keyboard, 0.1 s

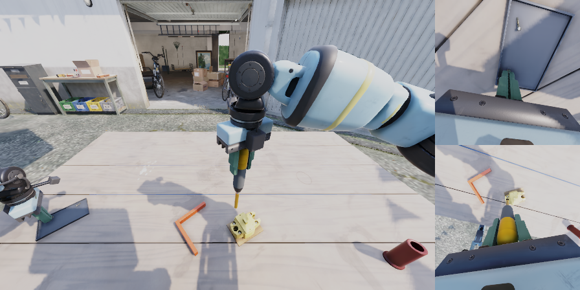R 57 245 270, 0 100 0, 88 0 48, 31. L -647 535 301, 0 100 0, 66 0 -75, 2. Base. Camera 550, 0 56 83, 100 0 0

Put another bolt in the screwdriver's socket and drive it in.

R> a2 w2 x30 L> r3 x2
